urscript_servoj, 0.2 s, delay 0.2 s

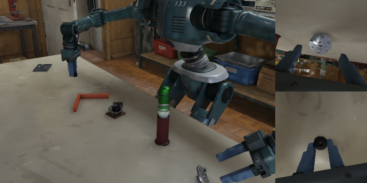R joints 63 60 -70 103 -103 90 -92, 446 -309 58, 0 0 -100, 74 67 0, 25. L joints 91 85 -130 60 -3 61 -112, 429 565 58, 59 -58 -56, 70 72 0, 76. Torso joints 326. Base. Camera 923 886 499, -54 -75 -40, -81 58 0
servoj([1.1055, 1.0497, -1.2143, 1.7951, -1.7995, 1.5652, -1.6063]) # right
rq_move(197) # right
servoj([1.5963, 1.4776, -2.2647, 1.0502, -0.0513, 1.0711, -1.9466]) # left
rq_move(78) # left
set_torso([0.326])
set_base([0.000, 0.000, 0.0000])

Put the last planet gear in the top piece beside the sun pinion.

servoj([1.1708, 0.8528, -1.2160, 1.8316, -1.8077, 1.6765, -1.3824]) # right
rq_move(208) # right
servoj([1.5952, 1.4764, -2.2652, 1.0482, -0.0494, 1.0734, -1.9465]) # left
set_base([0.000, 0.000, -0.0001])
